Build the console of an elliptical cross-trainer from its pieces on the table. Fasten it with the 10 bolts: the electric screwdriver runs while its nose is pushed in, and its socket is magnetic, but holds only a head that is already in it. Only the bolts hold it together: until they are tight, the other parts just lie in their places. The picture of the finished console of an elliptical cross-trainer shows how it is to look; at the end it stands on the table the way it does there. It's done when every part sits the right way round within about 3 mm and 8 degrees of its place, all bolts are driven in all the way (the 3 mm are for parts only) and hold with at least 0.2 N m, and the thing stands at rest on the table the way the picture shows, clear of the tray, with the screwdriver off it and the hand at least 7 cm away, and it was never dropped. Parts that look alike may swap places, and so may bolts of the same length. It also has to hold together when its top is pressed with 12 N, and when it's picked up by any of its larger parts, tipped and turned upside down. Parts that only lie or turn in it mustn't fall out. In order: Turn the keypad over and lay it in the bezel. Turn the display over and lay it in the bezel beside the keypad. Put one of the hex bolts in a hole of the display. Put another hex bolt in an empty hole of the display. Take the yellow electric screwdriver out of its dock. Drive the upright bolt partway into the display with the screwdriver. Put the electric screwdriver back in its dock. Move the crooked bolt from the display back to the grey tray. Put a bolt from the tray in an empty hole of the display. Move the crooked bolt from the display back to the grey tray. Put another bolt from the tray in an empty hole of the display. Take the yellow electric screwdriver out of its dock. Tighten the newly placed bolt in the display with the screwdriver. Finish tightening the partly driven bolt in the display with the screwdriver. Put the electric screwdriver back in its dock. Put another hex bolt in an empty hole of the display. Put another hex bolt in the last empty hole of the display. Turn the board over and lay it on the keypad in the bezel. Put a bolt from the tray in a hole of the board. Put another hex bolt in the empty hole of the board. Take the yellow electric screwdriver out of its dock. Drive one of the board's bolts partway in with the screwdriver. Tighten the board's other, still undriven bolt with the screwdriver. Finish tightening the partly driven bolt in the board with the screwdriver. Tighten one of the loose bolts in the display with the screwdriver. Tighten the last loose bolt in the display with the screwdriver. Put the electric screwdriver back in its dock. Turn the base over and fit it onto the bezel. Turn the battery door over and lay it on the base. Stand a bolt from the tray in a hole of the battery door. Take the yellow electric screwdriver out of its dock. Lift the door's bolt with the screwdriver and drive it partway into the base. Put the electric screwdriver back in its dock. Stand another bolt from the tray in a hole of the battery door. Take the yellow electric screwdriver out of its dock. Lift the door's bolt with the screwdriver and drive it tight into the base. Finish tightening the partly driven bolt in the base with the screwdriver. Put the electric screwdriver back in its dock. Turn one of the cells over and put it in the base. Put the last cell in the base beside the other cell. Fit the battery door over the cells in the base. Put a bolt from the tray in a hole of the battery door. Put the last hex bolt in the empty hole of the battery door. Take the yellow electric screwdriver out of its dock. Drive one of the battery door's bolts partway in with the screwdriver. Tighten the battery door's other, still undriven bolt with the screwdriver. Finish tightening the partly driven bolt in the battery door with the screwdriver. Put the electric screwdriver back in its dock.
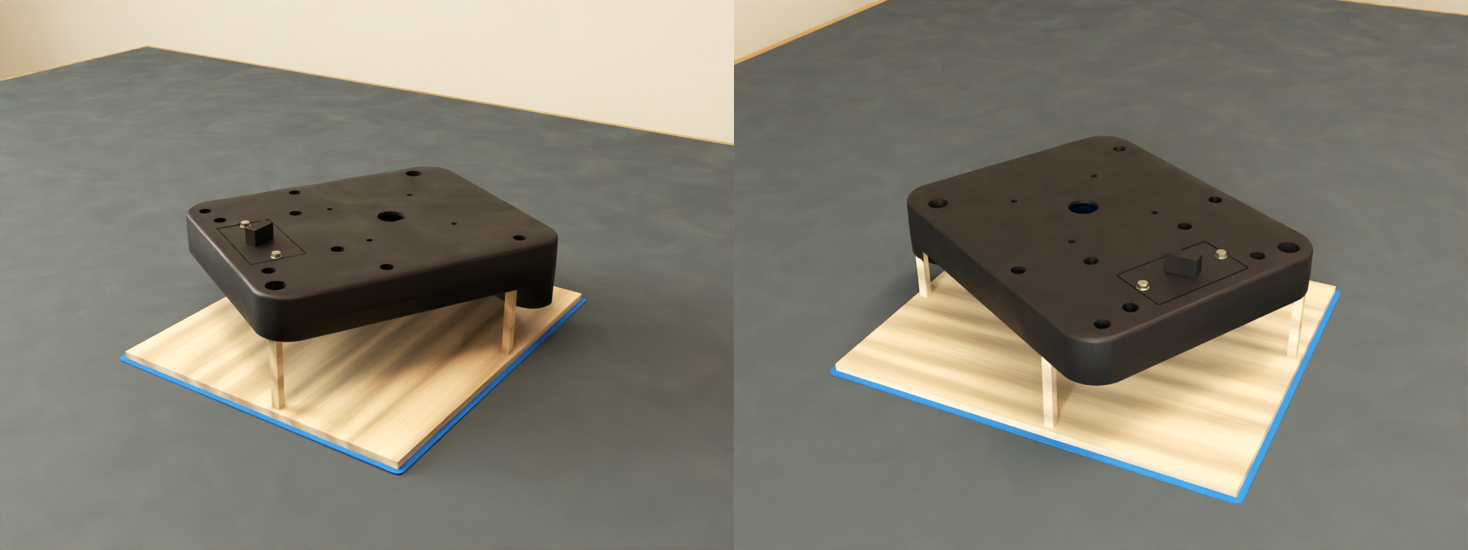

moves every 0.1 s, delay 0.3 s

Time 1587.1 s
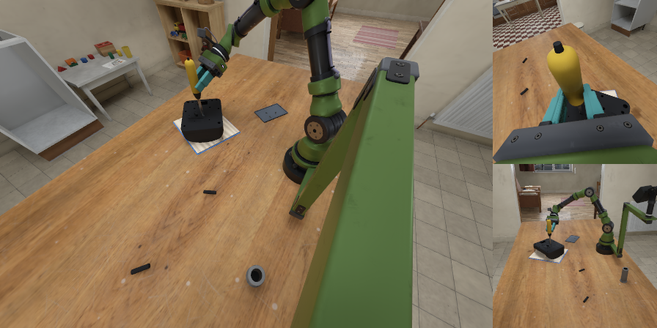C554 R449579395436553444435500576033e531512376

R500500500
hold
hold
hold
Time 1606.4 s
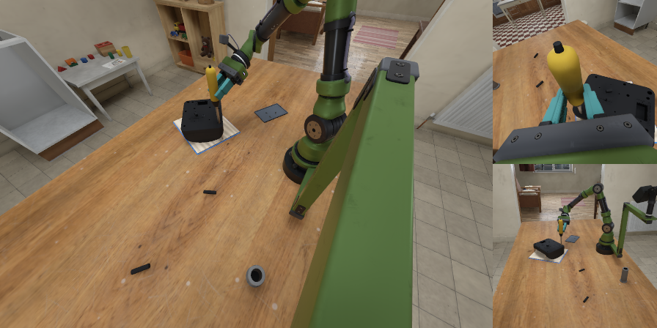C554 R468580384436553444435501576033e541504364

R500501499
hold
hold
hold
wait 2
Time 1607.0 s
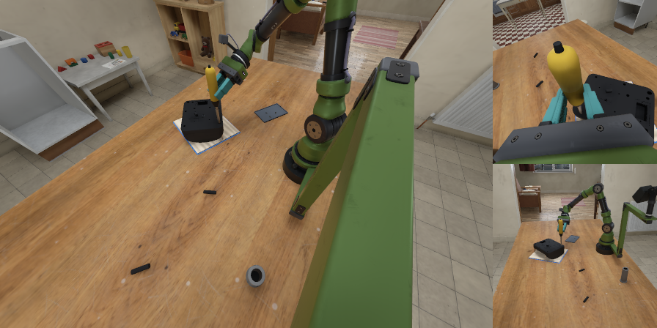C554 R468580384436553445435500576033e541504364

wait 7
R500501500
hold
R499501500
R499502499
hold
hold
R501501499
R501502499
R500502500
hold
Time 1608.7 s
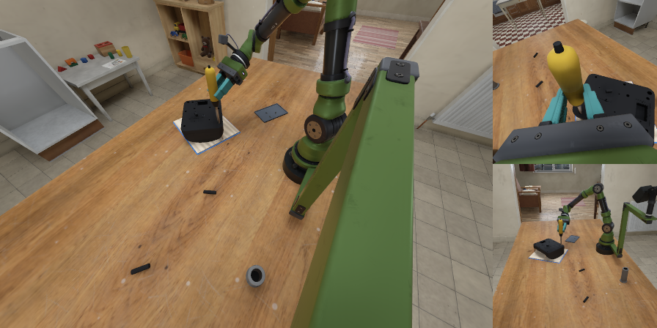C554 R468580384436553445435500576033e541504364

hold
hold
hold
hold
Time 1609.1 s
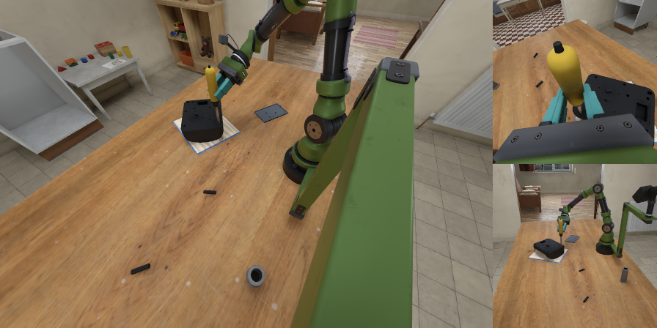C554 R468580384436553445435500576033e541504364

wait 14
R500502499
R501502498
R501502499
R501502501
R501502502
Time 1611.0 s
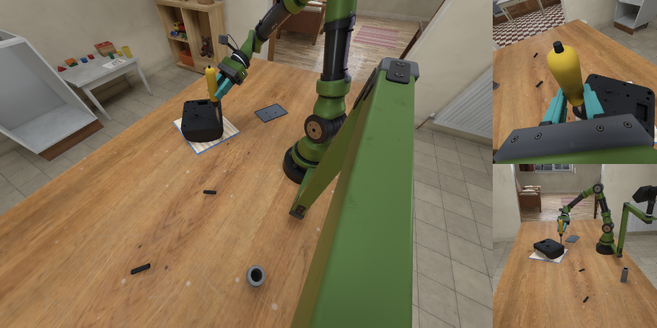C554 R468580384436553445435500576033e541504364

R500502502
R499501501
R499501500
R500501499
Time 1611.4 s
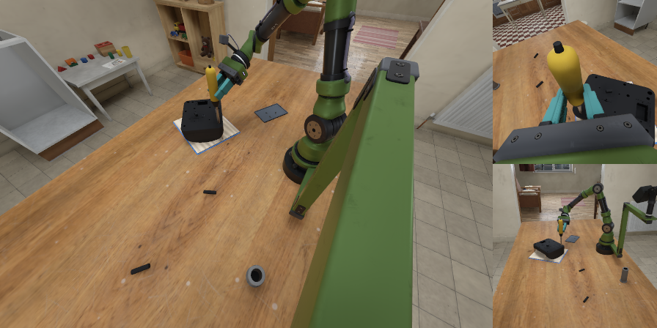C554 R468580384435552444435501576033e541504364

hold
hold
hold
hold
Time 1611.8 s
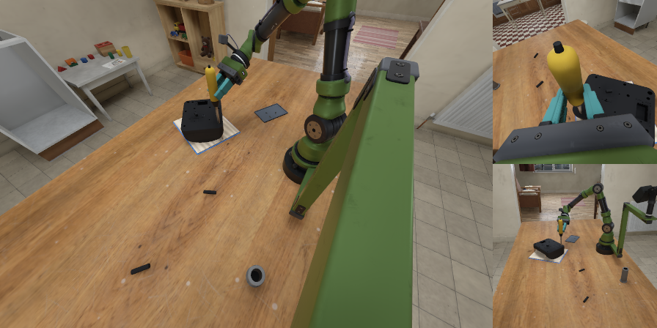C554 R468580384436553444435501576033e541504364

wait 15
R500501501
R500501500
R499501499
R499501498
R500501498
R502501498
R503502498
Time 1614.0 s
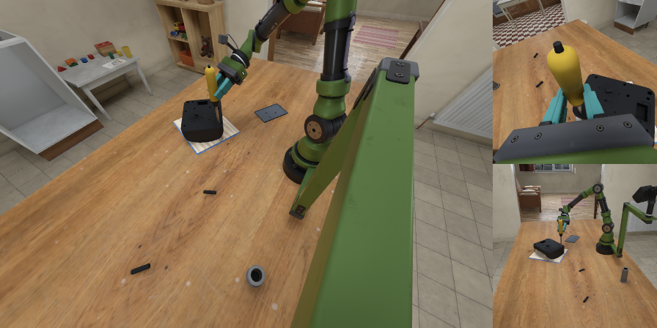C554 R468580384436553445435500576033e541504364

R502502500
R500502502
hold
R500501501
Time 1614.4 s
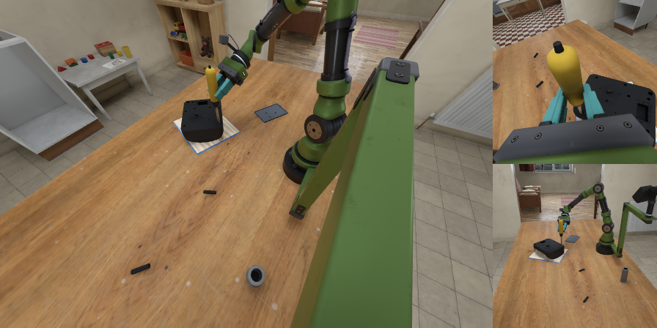C554 R468580383435553445435500576033e542504363

hold
hold
hold
hold
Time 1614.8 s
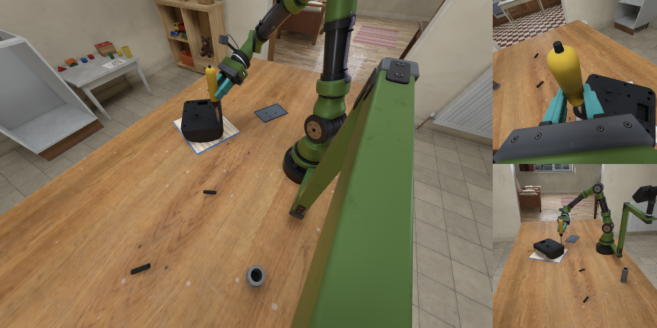C554 R468580384436553444435501576033e541504364

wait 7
R500501501
R501503501
R501504501
R501505501
hold
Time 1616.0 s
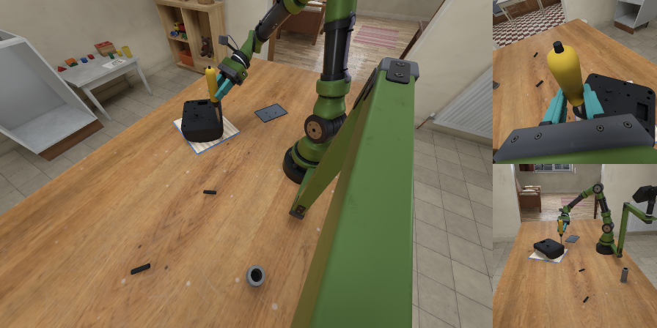C554 R468581384436553445435501576033e541504364

hold
hold
R500501499
hold
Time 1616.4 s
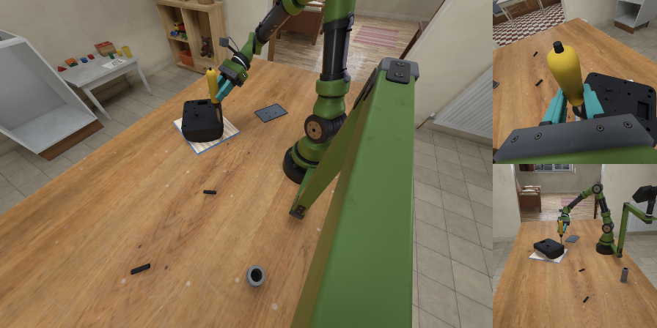C554 R468582384436553445435501576033e541505365

R501501499
R500501499
R498501499
hold
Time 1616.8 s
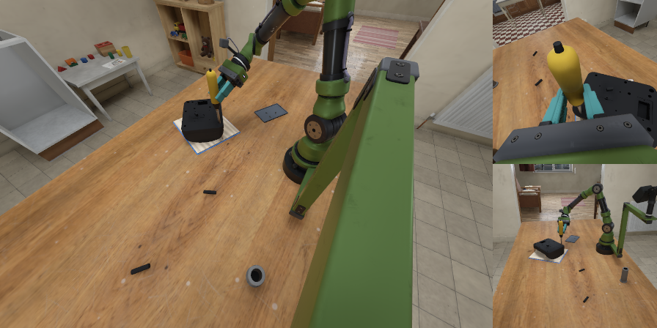C554 R468583384436553445435500576033e541505365

R499501498
R501500498
R502500499
hold
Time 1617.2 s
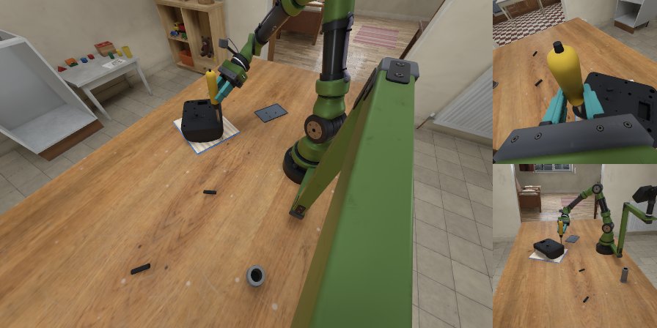C554 R468583384436553445435500576033e541505365

R502500501
R501500501
R500500502
R500501502
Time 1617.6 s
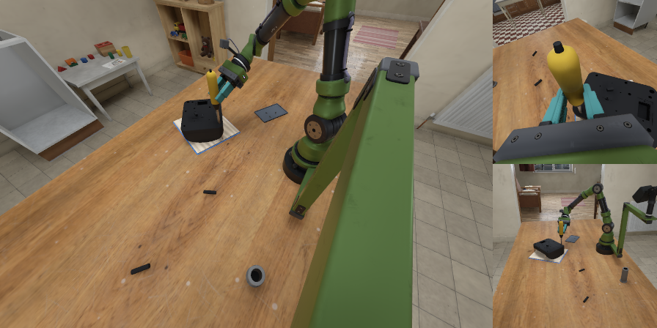C554 R468583384435553445435499576033e541505365

R499501502
R499501501
R499501500
hold
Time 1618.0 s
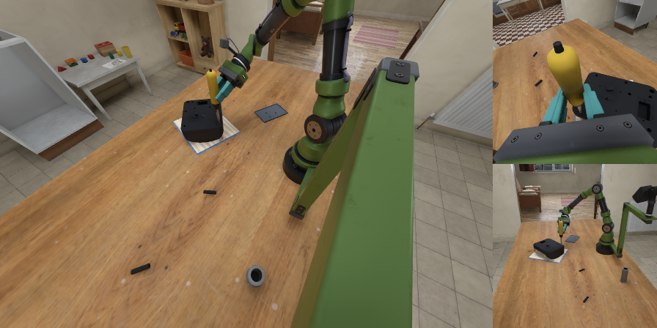C554 R468583384436552444435500576033e541505366

R500501499
hold
R501500499
R501500499
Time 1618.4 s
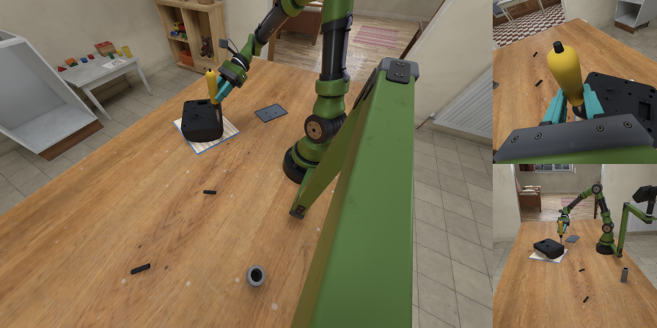C554 R468583384436553444435501576033e540505366

hold
R501500500
R501500501
hold
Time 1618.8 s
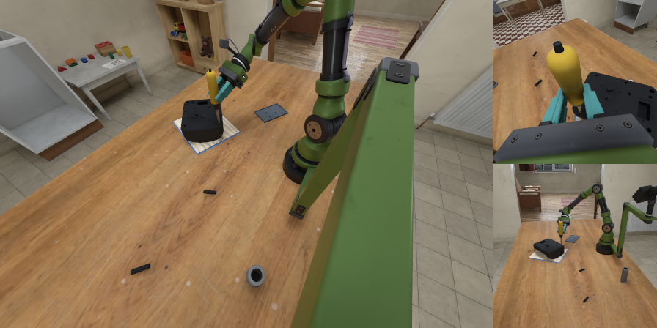C554 R468583384436553445435500576033e541505365

R500501500
hold
hold
R500501500
hold
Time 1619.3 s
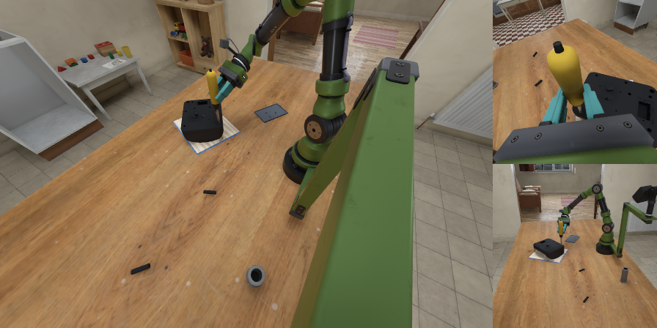C554 R468583384436553445435500576033e541505365

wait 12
R500503500
R501505500
R501506500
R501506500
hold
hold
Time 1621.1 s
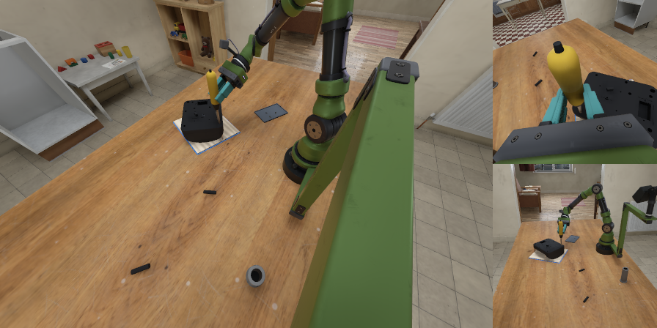C554 R468583384436553444435500576033e540505366

hold
hold
hold
hold
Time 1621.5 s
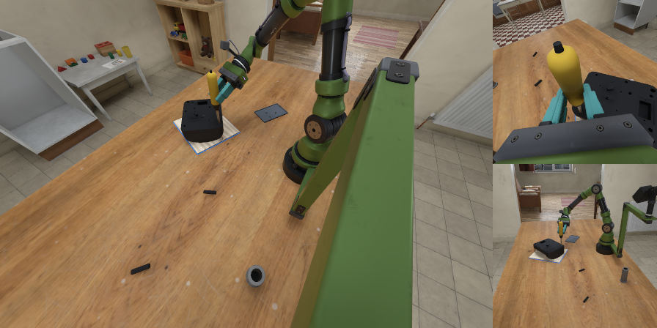C554 R468584384435552444435500576033e540505366

hold
hold
hold
hold
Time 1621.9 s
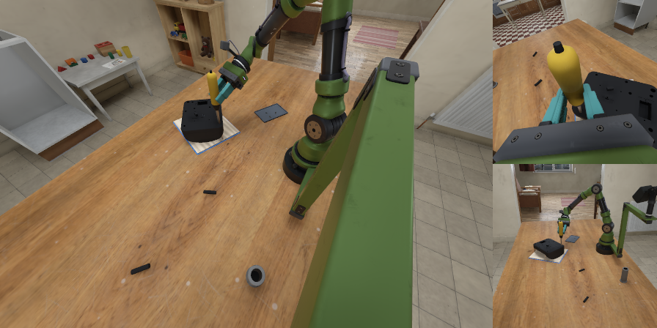C554 R468584384435552444435500576033e540505366

hold
hold
R500500499
R499498499
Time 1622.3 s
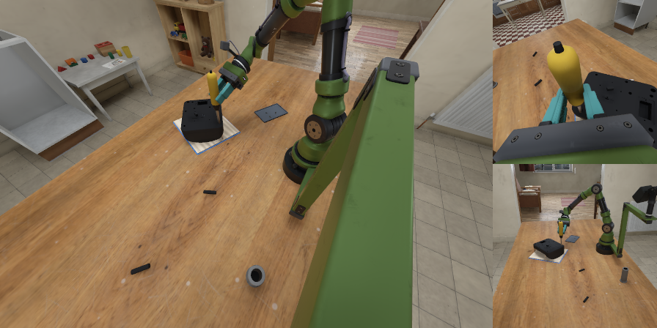C554 R468584384435552444435500576033e540505366

R499499499
hold
hold
hold
